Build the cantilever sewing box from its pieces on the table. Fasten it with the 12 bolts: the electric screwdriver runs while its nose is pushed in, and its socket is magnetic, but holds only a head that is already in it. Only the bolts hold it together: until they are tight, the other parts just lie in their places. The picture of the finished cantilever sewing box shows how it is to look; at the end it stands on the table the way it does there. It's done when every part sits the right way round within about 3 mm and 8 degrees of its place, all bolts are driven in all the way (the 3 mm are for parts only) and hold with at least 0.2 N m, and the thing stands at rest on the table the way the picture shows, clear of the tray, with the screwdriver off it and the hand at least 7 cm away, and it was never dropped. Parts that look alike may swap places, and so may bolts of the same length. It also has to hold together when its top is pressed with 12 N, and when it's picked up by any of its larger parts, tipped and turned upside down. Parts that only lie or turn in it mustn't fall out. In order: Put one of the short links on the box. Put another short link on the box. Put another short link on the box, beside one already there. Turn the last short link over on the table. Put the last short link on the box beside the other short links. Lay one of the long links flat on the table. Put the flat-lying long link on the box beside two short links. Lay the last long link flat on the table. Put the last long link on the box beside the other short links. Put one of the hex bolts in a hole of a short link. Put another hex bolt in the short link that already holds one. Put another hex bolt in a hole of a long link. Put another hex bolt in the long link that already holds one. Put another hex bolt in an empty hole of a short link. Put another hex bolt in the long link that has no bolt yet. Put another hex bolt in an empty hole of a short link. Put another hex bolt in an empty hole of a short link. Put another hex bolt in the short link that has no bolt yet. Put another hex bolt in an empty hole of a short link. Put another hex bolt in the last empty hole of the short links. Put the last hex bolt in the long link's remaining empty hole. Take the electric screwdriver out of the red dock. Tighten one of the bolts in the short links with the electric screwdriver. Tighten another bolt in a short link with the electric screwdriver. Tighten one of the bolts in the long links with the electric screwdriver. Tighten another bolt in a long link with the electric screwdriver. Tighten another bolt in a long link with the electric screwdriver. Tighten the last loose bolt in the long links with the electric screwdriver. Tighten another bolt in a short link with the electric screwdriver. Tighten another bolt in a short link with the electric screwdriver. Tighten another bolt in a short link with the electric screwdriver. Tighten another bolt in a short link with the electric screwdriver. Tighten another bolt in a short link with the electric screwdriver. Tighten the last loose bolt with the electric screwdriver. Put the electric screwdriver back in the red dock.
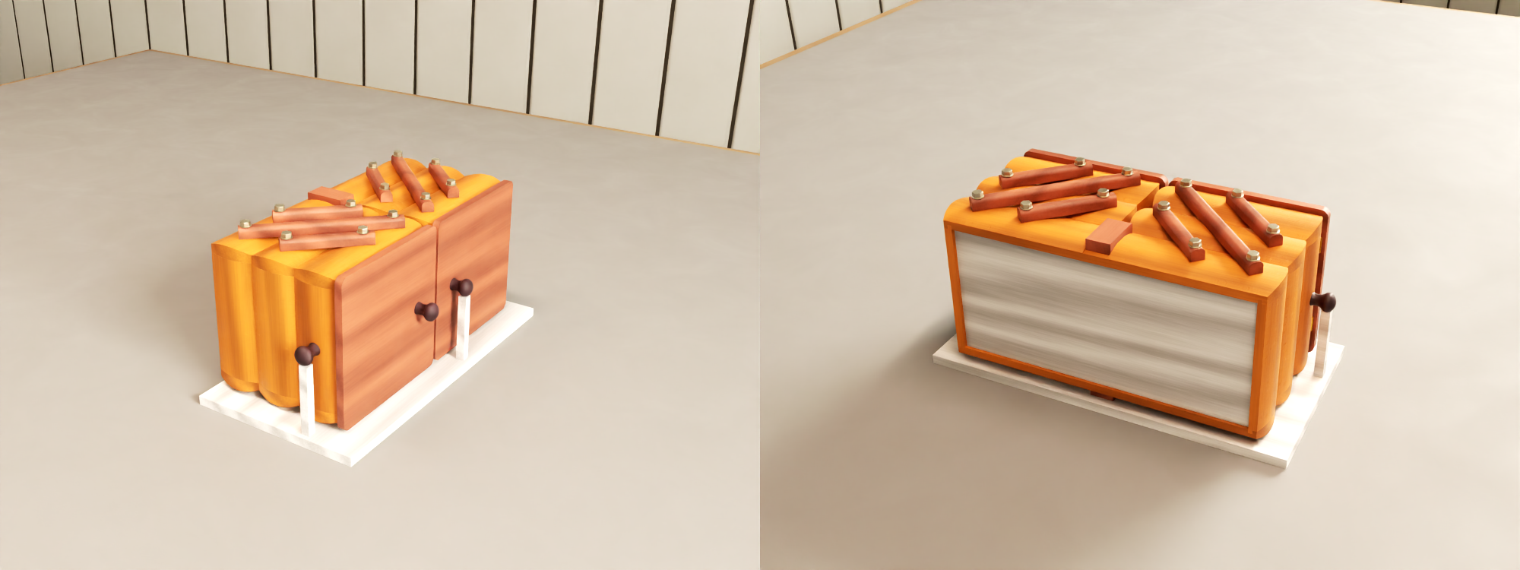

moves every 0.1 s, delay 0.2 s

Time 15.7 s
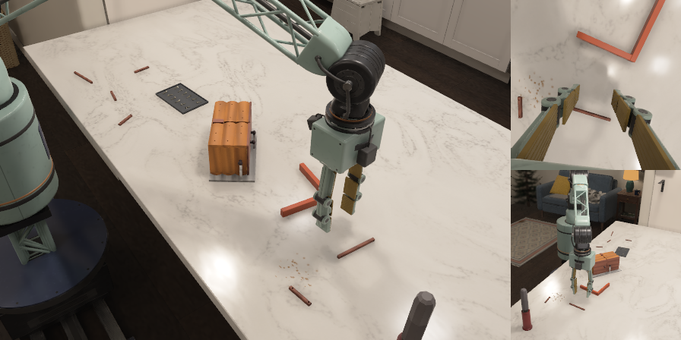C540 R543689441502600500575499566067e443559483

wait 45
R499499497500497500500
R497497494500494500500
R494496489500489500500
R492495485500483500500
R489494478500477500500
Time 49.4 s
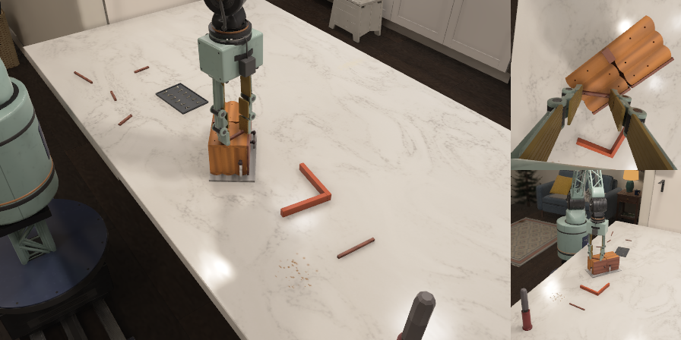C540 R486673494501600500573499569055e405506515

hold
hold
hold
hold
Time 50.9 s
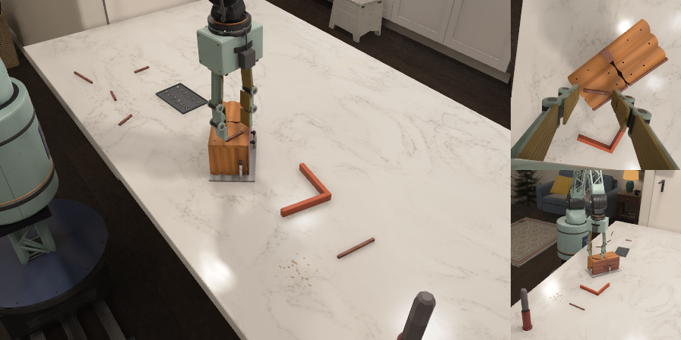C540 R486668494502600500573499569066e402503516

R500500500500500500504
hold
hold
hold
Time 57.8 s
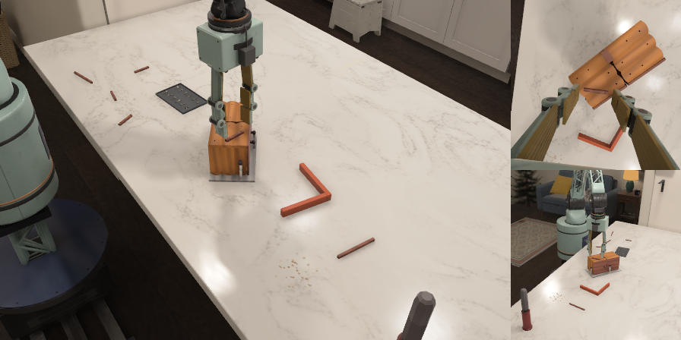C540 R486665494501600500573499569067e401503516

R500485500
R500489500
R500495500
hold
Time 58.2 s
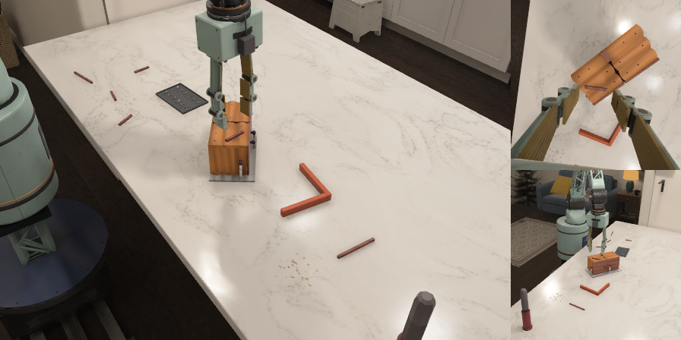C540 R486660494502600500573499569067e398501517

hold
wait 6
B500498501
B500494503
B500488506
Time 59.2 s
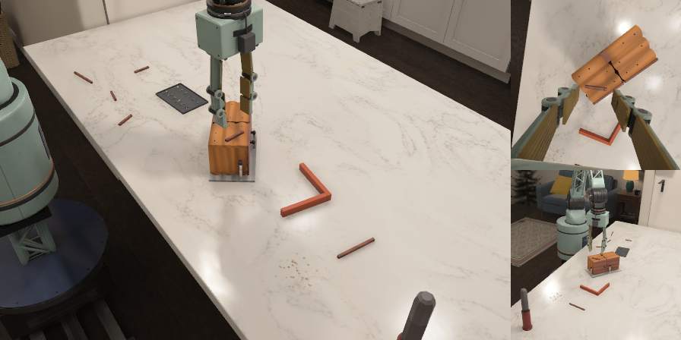C540 R486659494501600500573499569067e398500517

B500482509
B500476512
B500471515
B499466518
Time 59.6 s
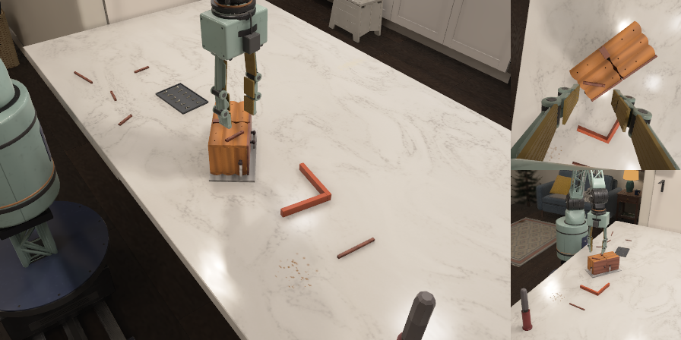C540 R489659493502600500571499570067e401500515

B498461520
B498456522
R501500500 B497451525
B496446527
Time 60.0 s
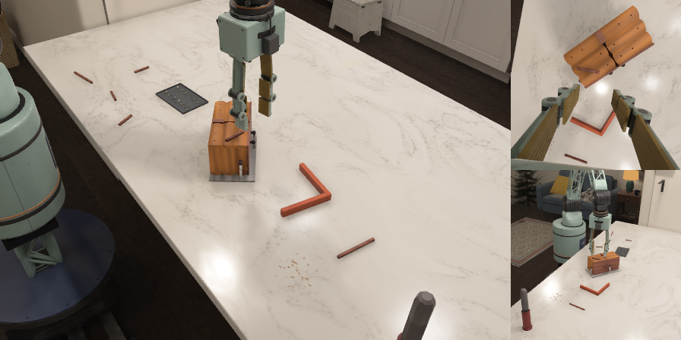C540 R501659491502600500567499574067e413500506

B494442529
B492440530
B491436532
B490433533
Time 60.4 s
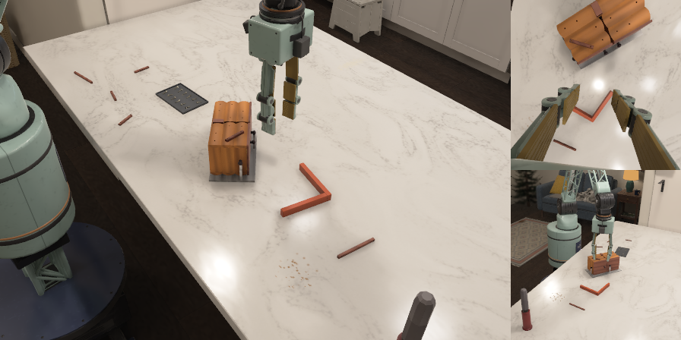C540 R514659488501600500562499579067e424500498

B487431535
B484430536
B482429536
B480427536
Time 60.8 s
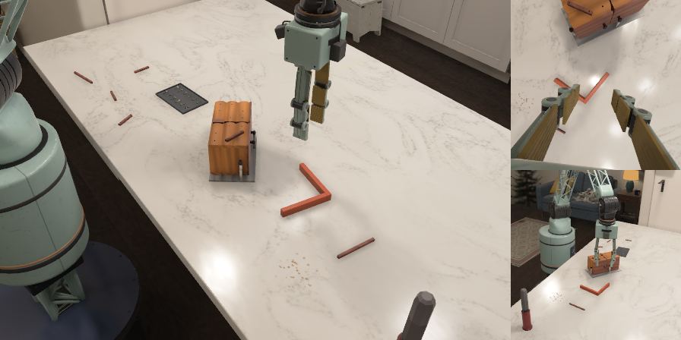C540 R531659483501600500554499584067e440500484

B478427537
B477428537
B475430536
B472432536
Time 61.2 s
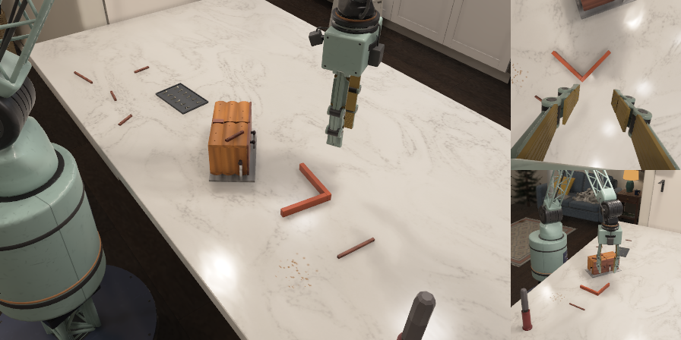C540 R551659476501600500543499590067e463500464

B471433536
B471436535
B470440533
B470443532
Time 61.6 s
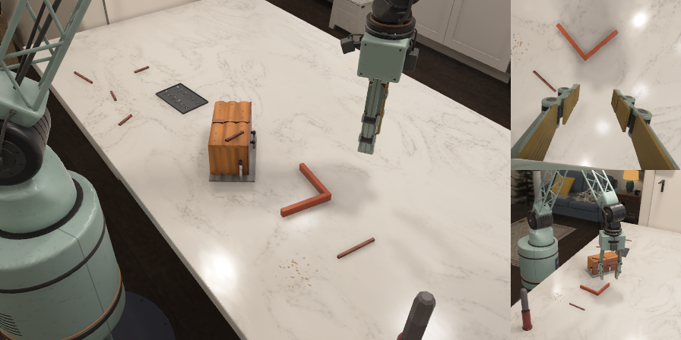C540 R565659470501600500533499594067e478500449

B471446530
B471450529
B471454527
B473458525
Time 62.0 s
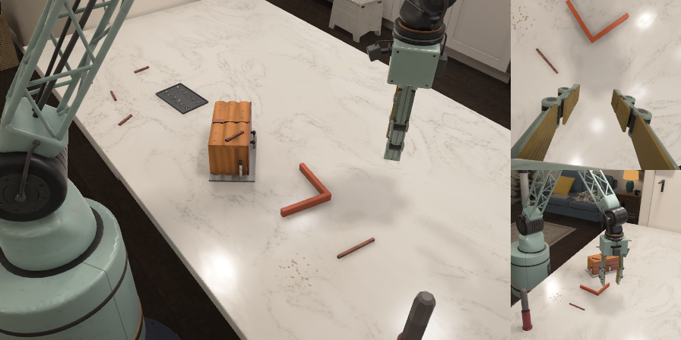C540 R575659466501600500525499597067e488500439

B475463523
B477468520
B480472518
B482476515
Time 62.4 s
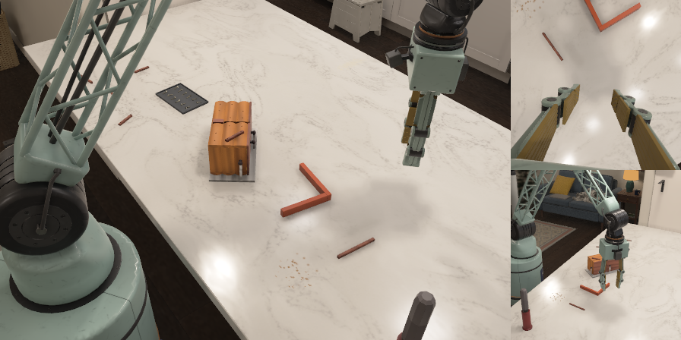C540 R583659461501600500517499599067e500500426

B485481512
B489485509
B492489507
B495494504
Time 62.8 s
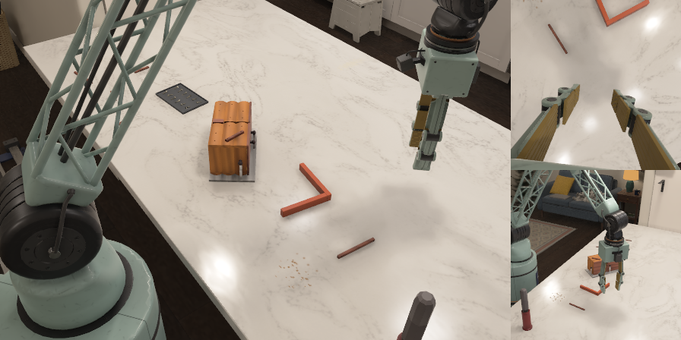C540 R587659458501600501513499599067e505500420

hold
hold
hold
hold
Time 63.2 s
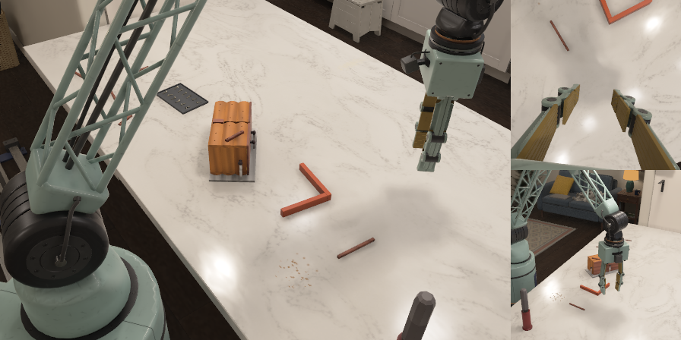C540 R588659458501600501512499599067e505500419

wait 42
R499499500
R497498502500498500500
R492495504500496500500
R486492507500493500500
R479488509500490500500
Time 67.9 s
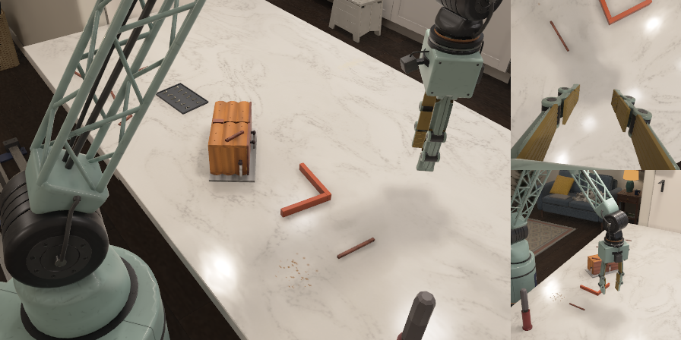C540 R587659458501600501510499599067e504500419

R471485513500486500500
R465483517500482500500
R460482520500479501500
R458483521500478501500
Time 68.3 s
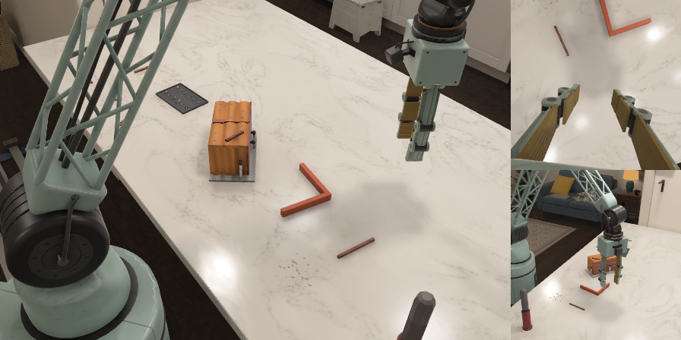C540 R577653463502600501493499600067e494494419

R455486522500477502500
R453489523500477502500
R453493524500477502500
R452494523500476502500
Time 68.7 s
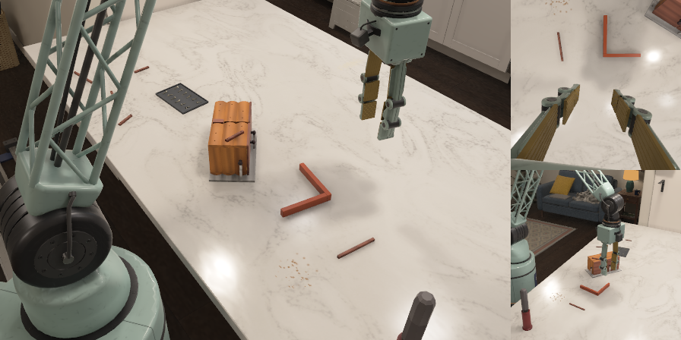C540 R558646472503600501461500592067e479488420

R452496523500476502500
R452498522500476502500
R452500523501476503500
R452501523501476503500
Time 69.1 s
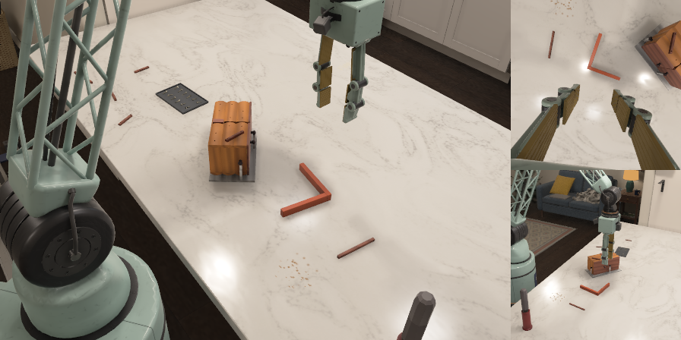C540 R540644481503600501435501576067e470485421

R453504523500476503500
R453505523500476502500
R453507524501476502500
R451508524501476503500
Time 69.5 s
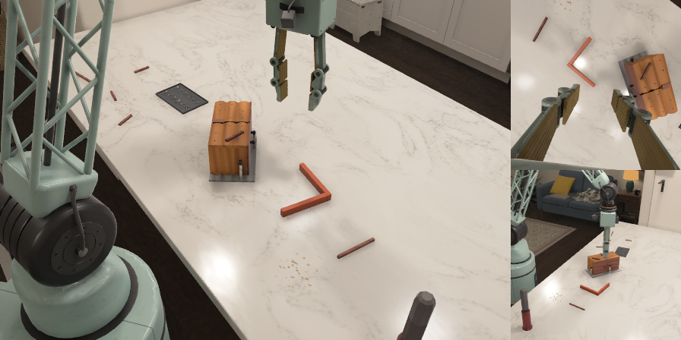C540 R518645491502600500410502544067e459483424

R452511524501477503500
R453512523501477503500
R454514523501477503500
R455515523501477503500
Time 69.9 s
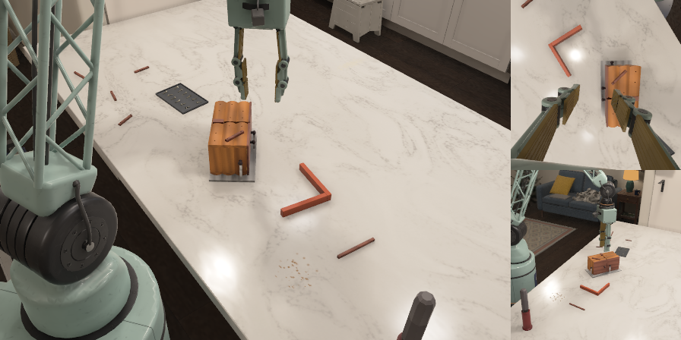C540 R497649501502600500401502510067e452483430

R455517522501477503500
R455518522501477502500
R456520523501477502500
R456521522501478503500
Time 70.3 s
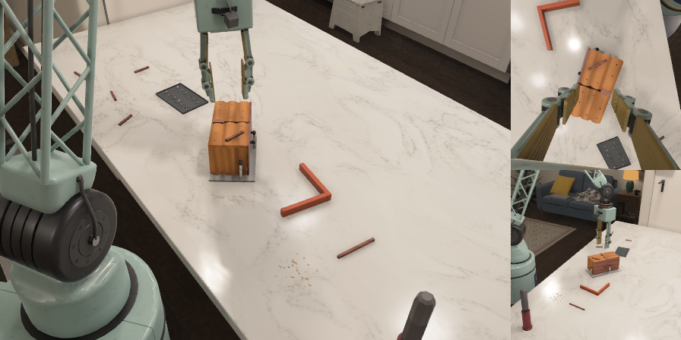C540 R480654510501600500402501480067e447485436

R457522521501478503500
R457523521501479503500
R457525521502479502500
R459527521502479502500
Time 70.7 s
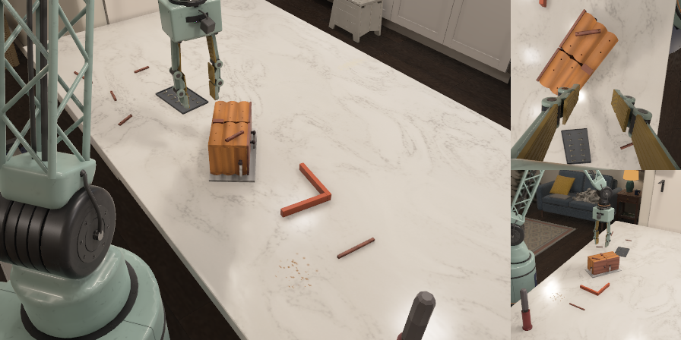C540 R459664520501600499416501446067e439490450

R459528520501480502500
R461529521501481503500
R464530519501482503500
R470528515501485502500
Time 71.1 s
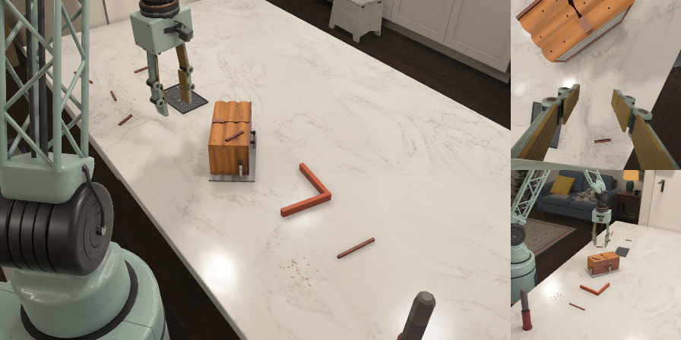C540 R443674527501600500433501425067e434494460

R475523512501488502500
R481518509502491502500
R488512506502494502500
R494507504501497502500
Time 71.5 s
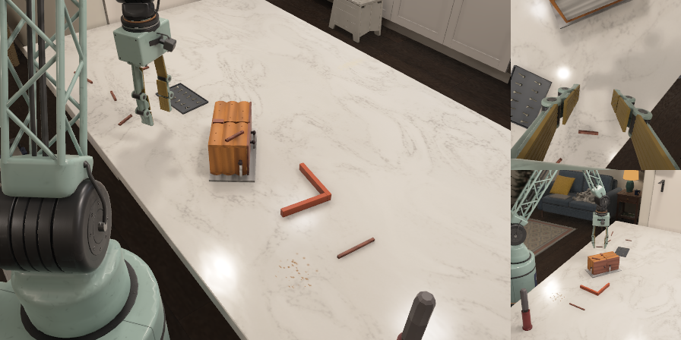C540 R429686534500600499454500411067e426502474

R498503503501499501500
hold
hold
hold
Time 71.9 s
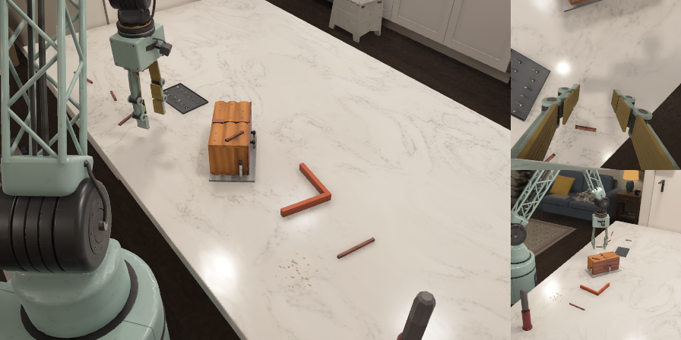C540 R426689535500600500458500409067e426504475

hold
hold
hold
hold
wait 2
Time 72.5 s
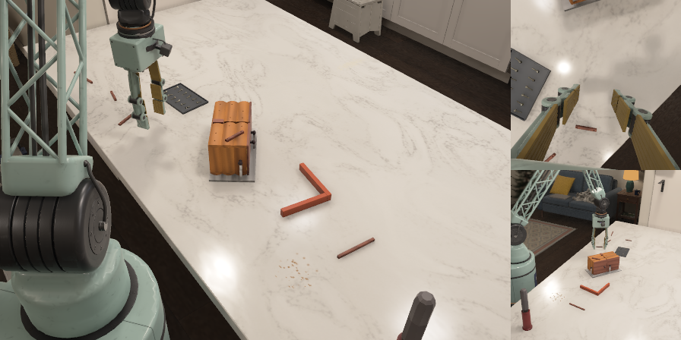C540 R426689536499600501458500409067e426503475

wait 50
R498500501
R496501502
R491502505
R486503508
R480504512500501500500
R475505515500502500500
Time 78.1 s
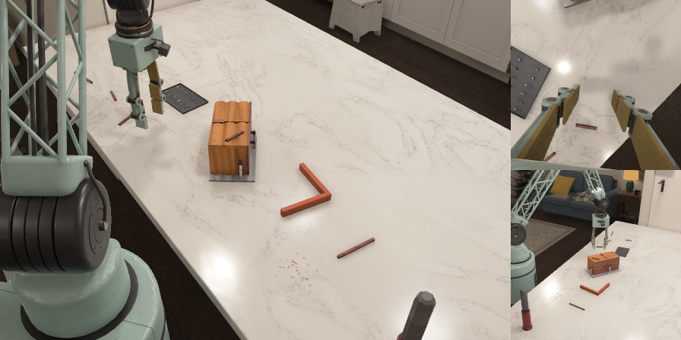C540 R424689537499600501458500409067e425504476

R471506518500502501500
R470506518500502501500
R473506516501502501500
R478504513
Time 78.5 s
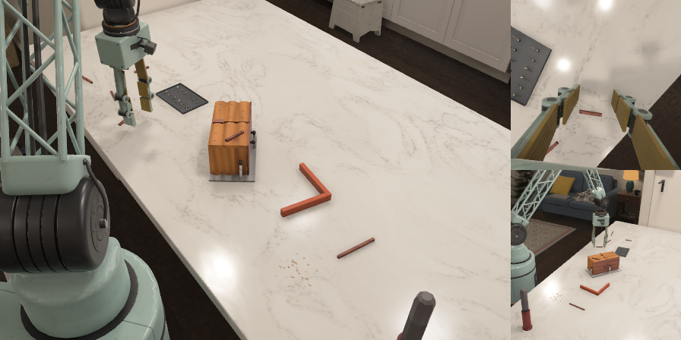C540 R412692544499600500455500411067e416509482

R484502510501501501500
R490502506
R495501503
R498500501
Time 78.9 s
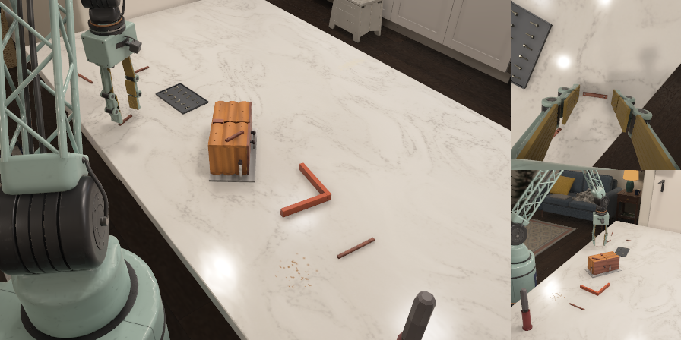C540 R404693548500600500453500411067e412511484

hold
hold
hold
hold
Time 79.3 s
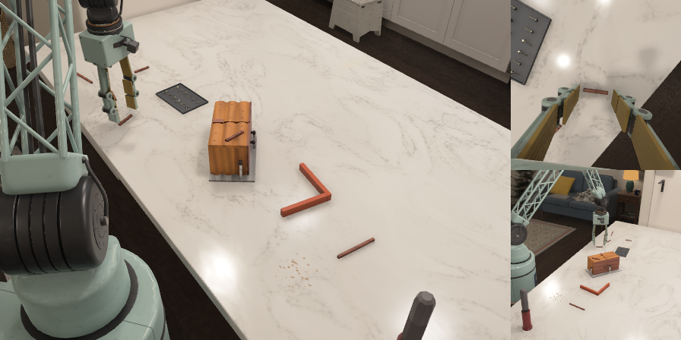C540 R403693549499600500453500412067e412511484

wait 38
R500500500500500500503
R500501500500500500503
R500503500500500500495
R500506500
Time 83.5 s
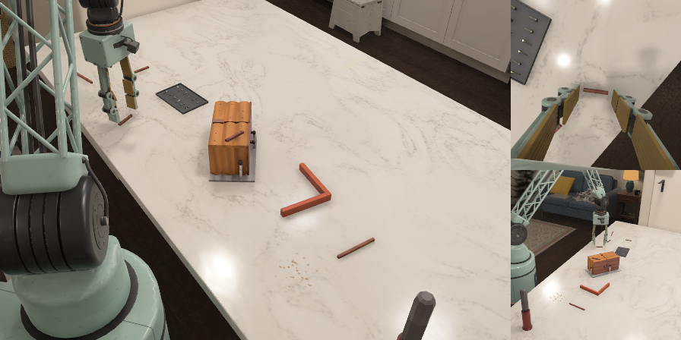C540 R403693549499600501453500412070e412511484

R500508501500500500492
R500508501
R500508500
R500507500
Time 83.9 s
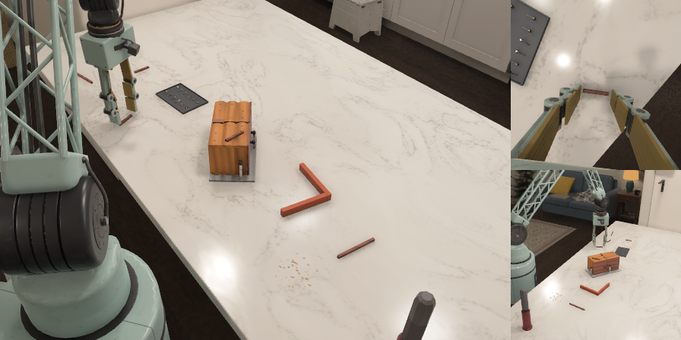C540 R403696549499600500453500412062e412513486

R500506500
R500504500
hold
R500501500
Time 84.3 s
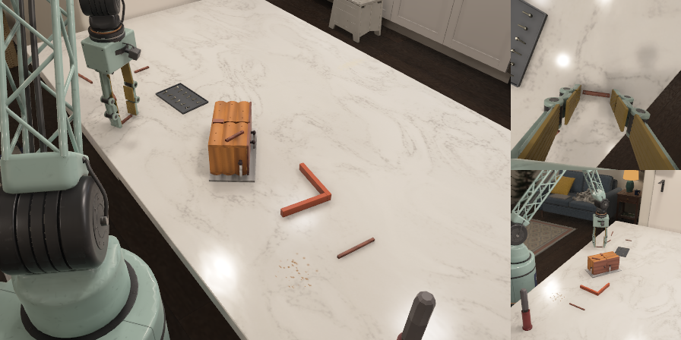C540 R403699549499600500453500412062e411514488

R500501500500500500490
hold
hold
R500501500501500500495
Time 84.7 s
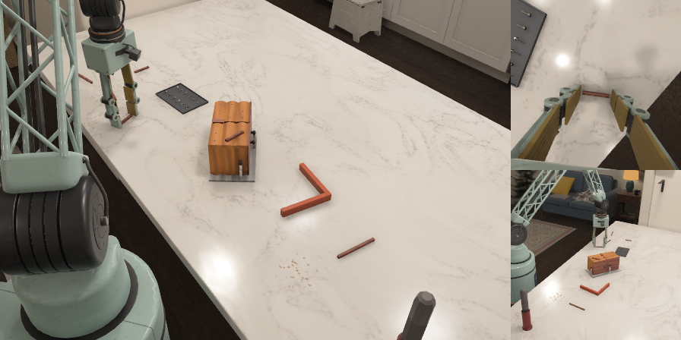C540 R403699549499600500453500412054e411514488

hold
hold
hold
hold
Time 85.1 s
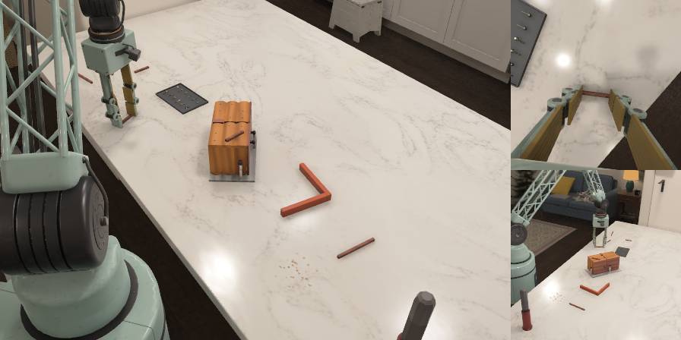C540 R403699549499600501453500412055e411514488

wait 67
R500499500
R501497500
R503491499500499500500
R505486498500497500500
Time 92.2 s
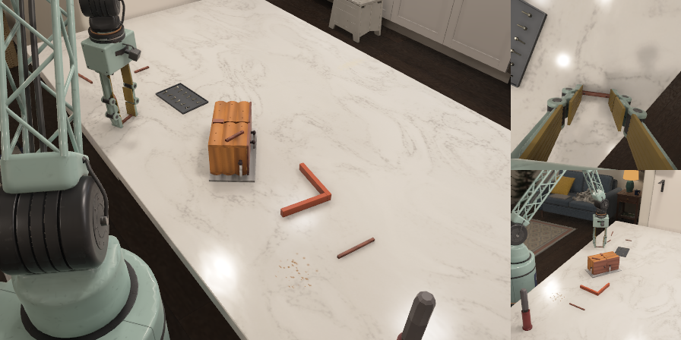C540 R403699549499600501453500412055e411514488

R510480495499495500500
R516475493499493500500
R523469491499489500500
R529468489499486500500
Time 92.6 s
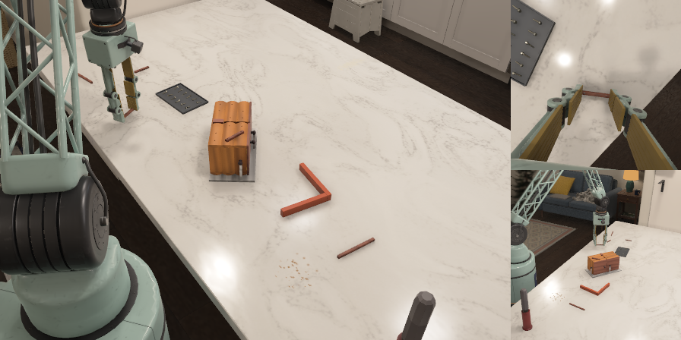C540 R407690547499600501460500408054e415508481

R533468486499484499500
R537469484499483499500
R540472483499482499500
R543475483499480499500
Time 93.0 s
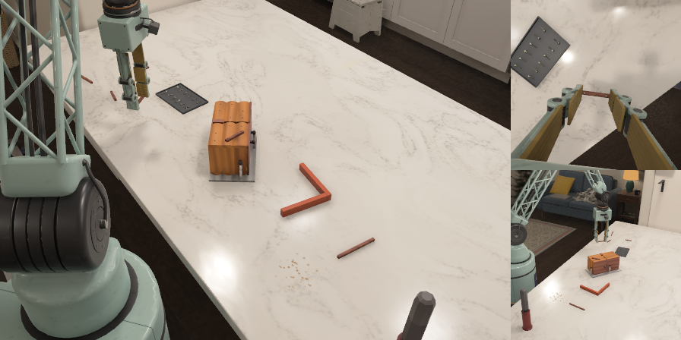C540 R419678543498600501479501402054e421501472

R544478482499479498500
R545480482499479498500
R546485482499479498500
R547488482498478498500
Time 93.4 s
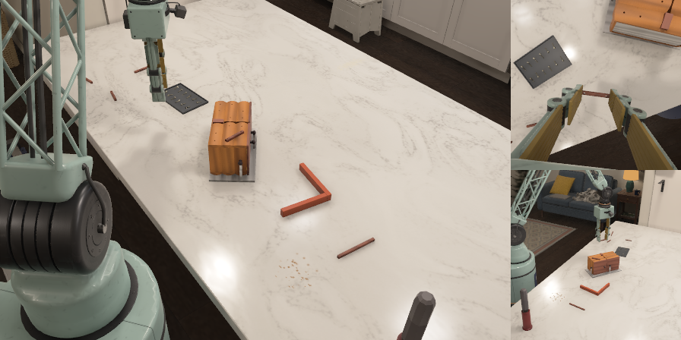C540 R437668535498600502509502400055e431494460

R548493482499478498500
R548497482499478498500
R545503482499479498500
R542508483499480498500
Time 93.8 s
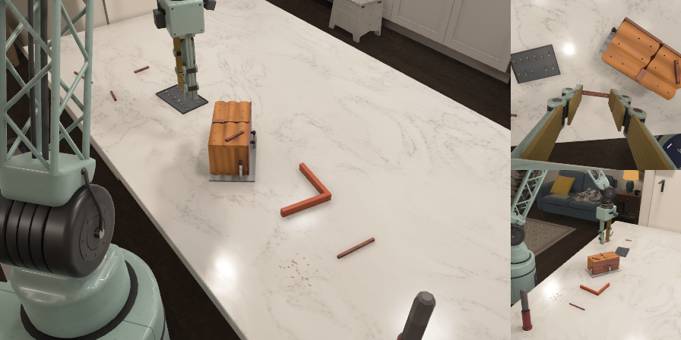C540 R457663528498600501540502408055e440490452

R536511486499484497500
R528513489499488497500
R519512492499491498500
R512510496499494498500
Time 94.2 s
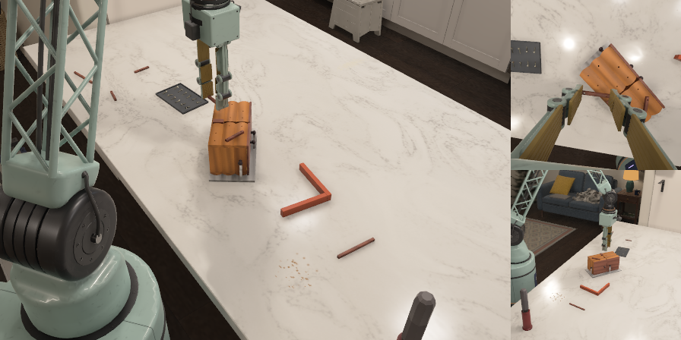C540 R474667520498600500564501423055e450491450

R506507498
R502504499500499499500
R500502500
hold
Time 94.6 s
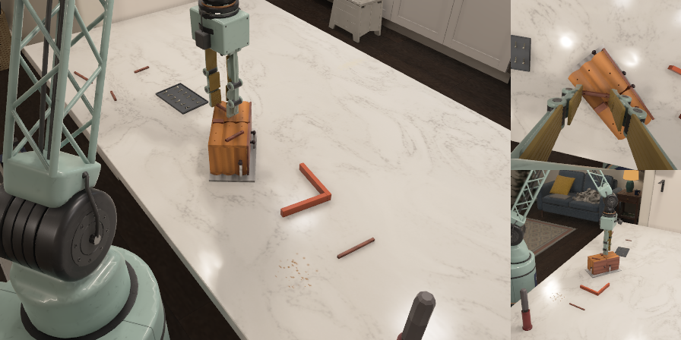C540 R478670519500600500569500427055e452493452

hold
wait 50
R501501499
R501502499
R501503499
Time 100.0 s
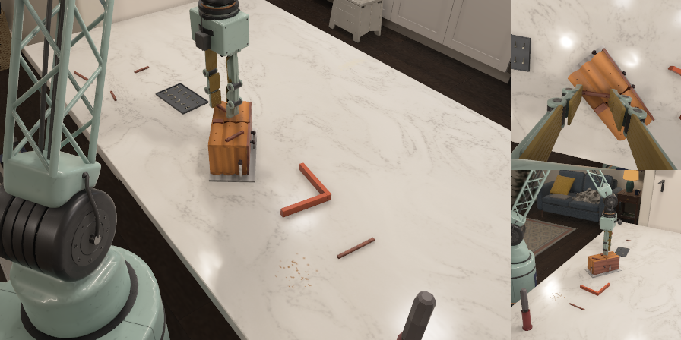C540 R478670519500600500569500427055e452493452

R501503499
R501504500
R500503500
R500503500
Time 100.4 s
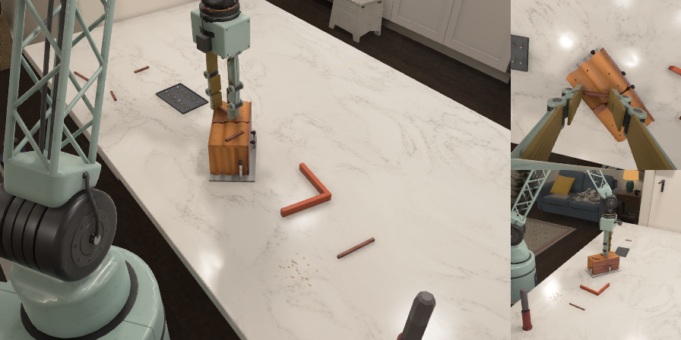C540 R478672519500600500569500427055e453493453

hold
R500501500
hold
R500501500
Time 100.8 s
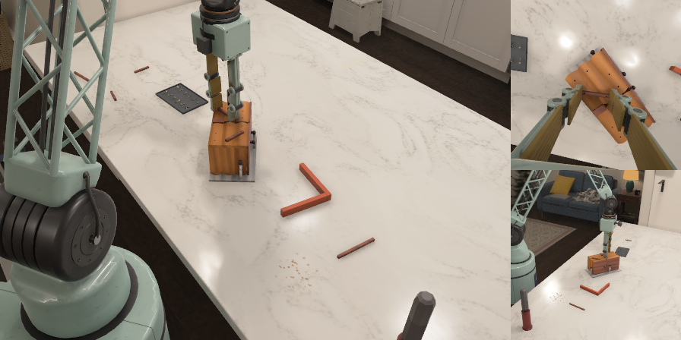C540 R478672519500600500569500427055e453494454

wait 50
R500500500500500500515
R500500500500500500504
hold
hold
